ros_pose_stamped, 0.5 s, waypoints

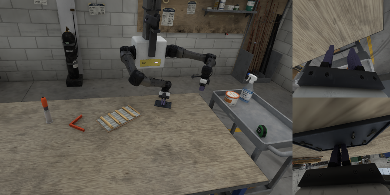R 429 31 24, 52 -27 -81, 46 89 0, 6. L 465 371 169, 0 0 -100, -73 68 0, 39. Base. Camera 1700 -562 969, -80 27 -54, 28 96 6
right_pose: {position: {x: 0.4290, y: 0.0311, z: 0.0238}, orientation: {x: 0.226, y: 0.925, z: -0.072, w: 0.296}}
right_gripper: {position: 0.0062}
left_pose: {position: {x: 0.4653, y: 0.3707, z: 0.1689}, orientation: {x: -0.398, y: 0.917, z: -0.001, w: 0.002}}
left_gripper: {position: 0.0392}
base: {forward: 0.0000, left: 0.0000, turn_left: 0.000}

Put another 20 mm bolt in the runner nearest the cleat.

right_pose: {position: {x: 0.4277, y: 0.0160, z: 0.0412}, orientation: {x: 0.255, y: 0.923, z: -0.059, w: 0.283}}
right_gripper: {position: 0.0050}
left_pose: {position: {x: 0.4651, y: 0.3708, z: 0.1689}, orientation: {x: -0.396, y: 0.918, z: -0.002, w: -0.002}}
base: {forward: 0.0004, left: 0.0000, turn_left: 0.000}
